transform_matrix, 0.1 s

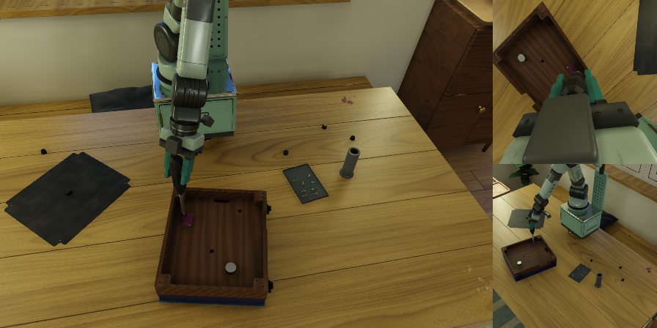R 402 -83 231, 30 -22 -93, -62 -78 -1, 38. Camera 1063 -76 973, -66 17 -73, 20 98 5
matrix: 0.725 -0.623 0.296 0.402 -0.582 -0.783 -0.220 -0.083 0.369 -0.013 -0.929 0.231; gripper: 0.038

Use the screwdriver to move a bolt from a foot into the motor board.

gripper: 0.028
